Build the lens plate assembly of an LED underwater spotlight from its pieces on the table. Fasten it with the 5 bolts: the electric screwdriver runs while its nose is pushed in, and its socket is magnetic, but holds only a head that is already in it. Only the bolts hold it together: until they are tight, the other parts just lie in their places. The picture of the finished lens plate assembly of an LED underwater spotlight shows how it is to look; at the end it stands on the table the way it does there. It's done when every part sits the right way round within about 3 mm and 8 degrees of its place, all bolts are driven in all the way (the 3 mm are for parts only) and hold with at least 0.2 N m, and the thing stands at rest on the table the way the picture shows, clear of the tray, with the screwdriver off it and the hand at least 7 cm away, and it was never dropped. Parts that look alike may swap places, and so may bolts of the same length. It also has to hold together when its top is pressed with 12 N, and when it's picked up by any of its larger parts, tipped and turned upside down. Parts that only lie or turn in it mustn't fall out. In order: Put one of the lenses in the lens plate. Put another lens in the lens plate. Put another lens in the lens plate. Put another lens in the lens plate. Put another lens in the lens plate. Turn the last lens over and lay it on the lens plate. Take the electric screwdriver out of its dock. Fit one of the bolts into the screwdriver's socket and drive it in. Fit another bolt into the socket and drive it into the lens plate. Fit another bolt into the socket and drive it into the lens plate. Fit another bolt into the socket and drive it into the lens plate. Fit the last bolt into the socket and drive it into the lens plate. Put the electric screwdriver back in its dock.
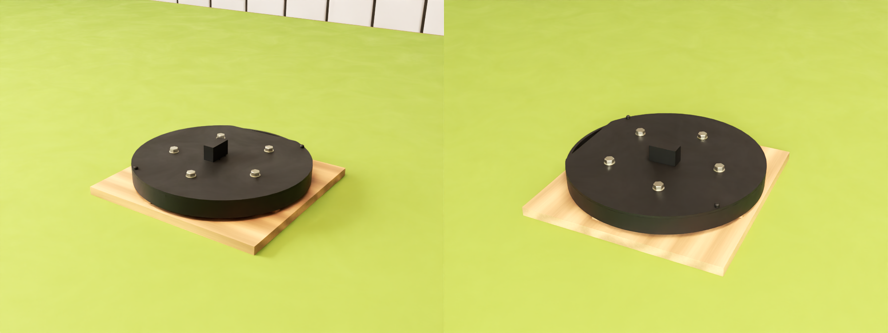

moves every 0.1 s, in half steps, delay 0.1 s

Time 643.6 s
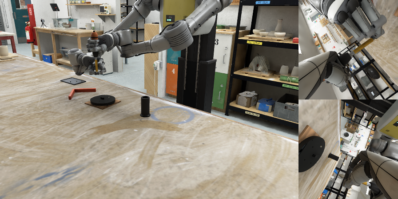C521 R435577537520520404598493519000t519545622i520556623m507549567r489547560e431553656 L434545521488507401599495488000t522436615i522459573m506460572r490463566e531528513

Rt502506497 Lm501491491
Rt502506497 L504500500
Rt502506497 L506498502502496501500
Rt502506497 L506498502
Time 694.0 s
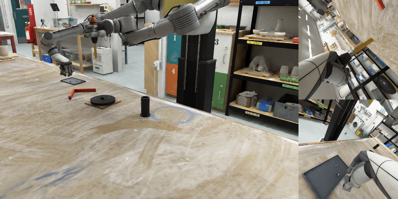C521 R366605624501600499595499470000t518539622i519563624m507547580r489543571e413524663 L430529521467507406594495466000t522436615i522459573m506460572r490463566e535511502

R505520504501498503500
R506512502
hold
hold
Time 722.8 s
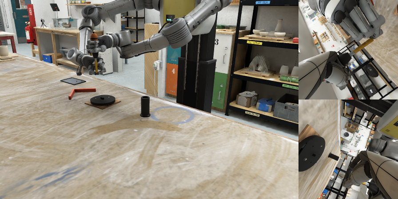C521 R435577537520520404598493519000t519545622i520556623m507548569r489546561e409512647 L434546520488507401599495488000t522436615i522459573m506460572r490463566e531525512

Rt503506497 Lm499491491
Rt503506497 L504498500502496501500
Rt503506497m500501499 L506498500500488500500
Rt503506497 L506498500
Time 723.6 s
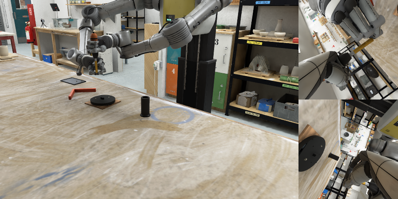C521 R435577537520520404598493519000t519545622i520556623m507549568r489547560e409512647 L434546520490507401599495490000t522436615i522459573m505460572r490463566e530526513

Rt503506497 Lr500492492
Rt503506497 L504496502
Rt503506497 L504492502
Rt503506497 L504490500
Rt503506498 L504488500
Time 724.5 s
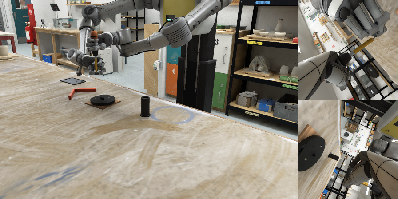C521 R435577537520520404598493519000t519546622i520556623m507549568r489547560e409512647 L434543520490507401599495490000t522436615i522459573m506460572r490463566e530525512

L504488502
Rt500506498 L504490500m500490492
Rt500506498
Rt500506498i500494497
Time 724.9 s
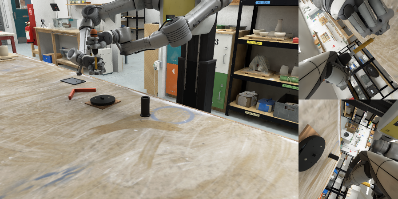C521 R435577537520520404598493519000t519547622i520555623m507549568r489547560e409512647 L434542520490507401599495490000t522436615i522459573m506460572r490463566e530524512

hold
Lm499490492
Rt500506498i501495497
Rt500506498m500500501
Rt500505498
Rt500505498
Rt500505498i501494497r500499501
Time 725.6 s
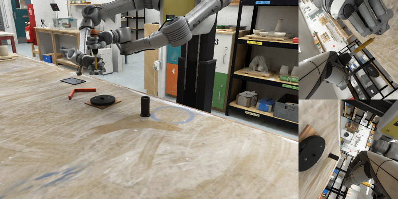C521 R435577537520520404598493519000t519547622i520555623m507549568r489546561e409512647 L434542520490507401599495490000t522436615i522459573m506460572r490463566e530524512

Rt500506498
Rt500506498 Lm500491491
Rt500505498
Rt500505498i501495497m500499501
Rt500505498
Rt500505498
Rt500505498i501494497
Rt500506498
Rt500505498
Rt500505498
Rt500505498
Rt500505498
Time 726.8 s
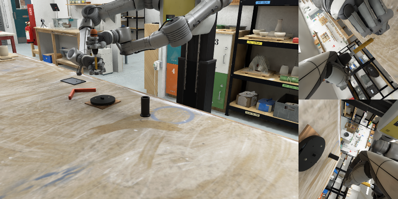C521 R435577537520520404598493519000t519547622i520556623m507548569r489546561e409512647 L434542520490507401599495490000t522436615i522459573m506460572r490463566e530524512

Rt500505498
Rt500505498
Rt500505498 Lm501490492
Rt500505498
Rt500505498 Li500492488
Rt500505498
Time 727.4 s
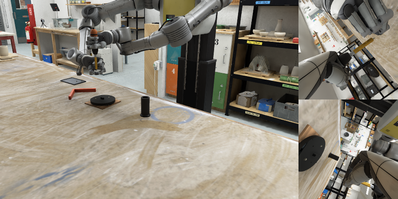C521 R435577537520520404598493519000t519547622i520556623m507548569r489546561e409512647 L434542520490507401599495490000t522436615i521459573m506460572r490463566e530524512

Rt500505498
Rt500505498 Lm500490492
Rt500505498
Rt500505498
Rt500505498
Rt500505498
Rt500505498 Lm499491491
Rt500505498
Rt500505498
Rt500505498
Rt500505498
Rt500505498
Rt500505498 Lm500490492
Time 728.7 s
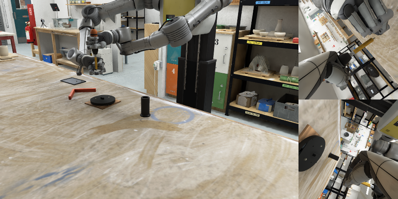C521 R435577537520520404598493519000t519547622i520556623m507548569r489546561e409512647 L434542520490507401599495490000t522436615i521459573m506460572r490463566e530524512

Rt500505498
Rt500505498
Rt500505498
Rt500505498 Li501492488
Rt500505498
Rt500505498
Rt500505498
Rt500505498
Rt500505498
Rt500505498
Rt500505498
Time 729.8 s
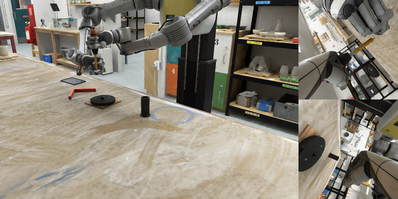C521 R435577537520520404598493519000t519547622i520556623m507548569r489546561e409512647 L434542520490507401599495490000t522436615i522459573m506460572r490463566e530524512

Rt500505498 Lm501491491
Rt500505498
Rt500505498
Rt500505498
Rt500505498
Rt500505498 Lm500490492
Rt500505498
Rt500505498
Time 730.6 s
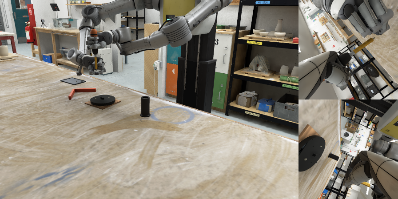C521 R435577537520520404598493519000t519547622i520556623m507548569r489546561e409512647 L434542520490507401599495490000t522436615i522459573m506460572r490463566e530524512

Rt500505498
Rt500505498
Rt500505498
Rt500505498 Lm499490492
Rt500505498
Rt500505498
Rt500505498
Rt500505498
Rt500505498
Rt500505498 Lm500491491
Rt500505498
Rt500505498 Lr499492494
Rt500505498
Rt500505498
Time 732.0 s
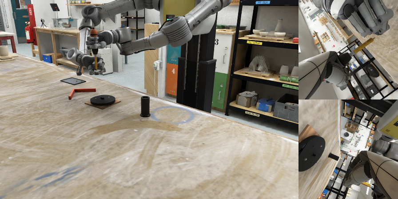C521 R435577537520520404598493519000t519547622i520556623m507548569r489546561e409512647 L434542520490507401599495490000t522436615i522459573m506460572r490463566e530524512

Rt500505498
Rt500505498 Lr499492493
Rt500505498
Rt500505498
Rt500505498
Rt500505498
Rt500505498 Lr500492493
Rt500505498
Rt500505498 Lm501490492
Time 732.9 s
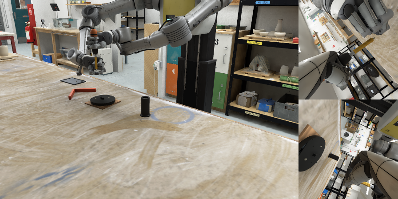C521 R435577537520520404598493519000t519547622i520556623m507548569r489546561e409512647 L434542520490507401599495490000t522436615i522459573m506460572r490463566e530524512

Rt500505498
Rt500505498
Rt500505498
Rt500505498 Li500492487
Rt500505498
Rt500505498 Lm500491491
Rt500505498
Rt500505498 Lr499492493
Rt500505498 Lm499490492
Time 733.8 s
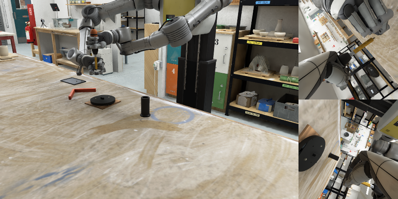C521 R435577537520520404598493519000t519547622i520556623m507548569r489546561e409512647 L434542520490507401599495490000t522436615i521459573m506460572r490463566e530524512

Rt500505498
Rt500505498
Rt500505498
Rt500505498
Rt500505498 Li501492487
Rt500505498
Rt500505498
Rt500505498 Lm500491491
Rt500505498
Rt500505498
Rt500505498
Rt500505498
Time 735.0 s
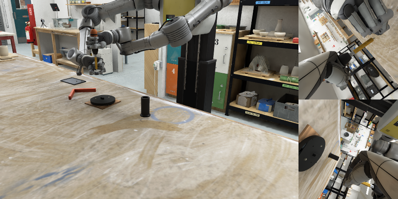C521 R435577537520520404598493519000t519547622i520556623m507548569r489546561e409512647 L434542520490507401599495490000t522436615i522459573m506460572r490463566e530524512

Rt500505498
Rt500505498
Rt500505498 Lm501490492r499492492
Rt500505498
Rt500505498
Rt500505498
Rt500505498
Rt500505498
Rt500505498 Lm500491491
Rt500505498
Rt500505498
Rt500505498 Lm499490492
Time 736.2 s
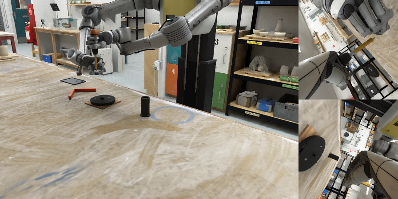C521 R435577537520520404598493519000t519547622i520556623m507548569r489546561e409512647 L434542520490507401599495490000t522436615i522459573m506460572r490463566e530524512

Rt500505498
Rt500505498 Li501492488r500492493
Rt500505498
R502498505t500504498i501495497m499500501r500500501
R501496513t499499499i500500499m499500502r500499504
R499494528t499494500i499505500m499499508r500497507 L504496502
R495492543t499492501i499507501m500499506r500497508 Lr499492493e496494500
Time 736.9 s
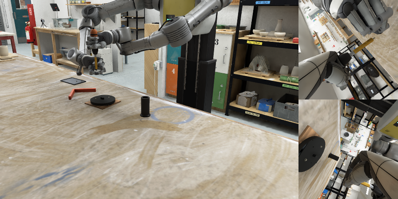C521 R434577539520520404598493519000t519546622i520556623m507548570r489545564e408511649 L434542520490507401599495490000t522436615i522459573m506460572r490463566e530524512

R489490558r500499506
R485490572m500500502
R488492571504504500500t500499500i500501500m500500502 Lm500490491
R491498559512510496500m500500502
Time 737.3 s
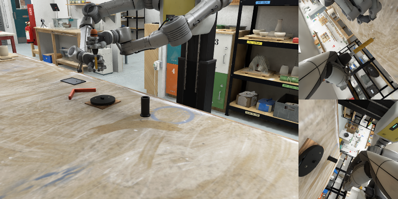C521 R431576552519521404598493518000t518539623i519563624m507547576r489543571e407507661 L434542520490507401599495490000t522436615i522459573m506460572r490463566e530523512

R498510532518516492500m500500502e498484525
R503522497523520492500m500500502
R507526473525522491500m500500502
R508526466528524490500m500501502 Li500492488
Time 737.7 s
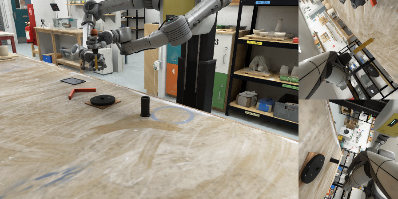C521 R430579556509533406599487505000t518539622i519563624m507546579r489543571e407506664 L434541520490507401599495490000t522436615i522459573m506460572r490463566e530523512

R508524471526526489500 Lm501490492
R505522474524526490500
R503520477522526490500
R500518478522528488500
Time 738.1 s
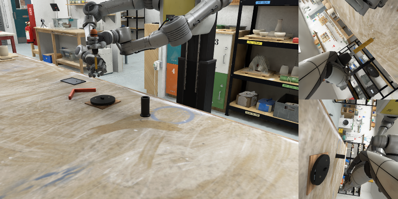C521 R430585550496550413597480484000t518539622i519563624m507547580r489543571e408508663 L434542520490507401599495490000t522436615i521459573m506460572r490463566e530523512

R500516480522530488500 L504502500
R499514482521530487500 L506510500502502501500m500491491
R497512486519530486500 L511522500502506501500
R496512488519530486500 L516534498502508501500
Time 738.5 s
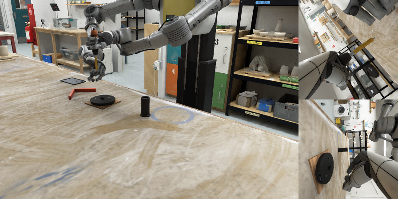C521 R429590546485563424589475461000t518539622i519563624m507547580r489543571e409514665 L434543520489507401599496489000t522436615i521459573m506460572r490463566e531525511

R495510491518530488500 L520548493500512500500
R494508493516530487500 L522560494500516500500m499490492e531516483
R493508495515530485500 L522568494500516500500
R493506497515532485500 L522568494502516501500
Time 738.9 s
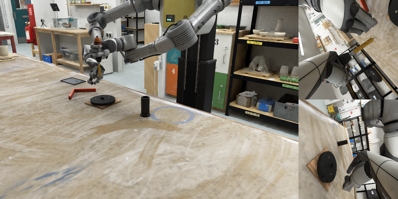C521 R427593545477575437575472440000t518539622i519563624m507547580r489543571e415527670 L438555519480506402598496480000t522436615i521459573m506460572r490463566e537529508

R489504500514532486500 L522562494502514501500
R488506504512532486500 L522558494502512501500e526516494
R490504504512532488500 L519550495
R489504506512534488500e548566505 L517544496503504499500
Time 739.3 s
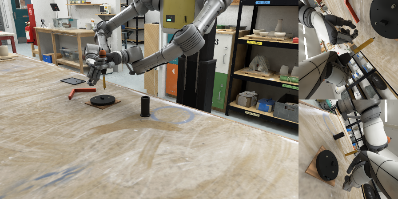C521 R425595545474583451557472422000t518539622i519563624m507547580r489543571e423541673 L441568518471506404596496471000t522436615i521459573m506460572r490463566e543533507

R486502507511534485500 L514538497
R485502511511534485500 L509530499i501492487m500491491
R486502512510532487500 L504522500
R488502514510532487500 L502514501
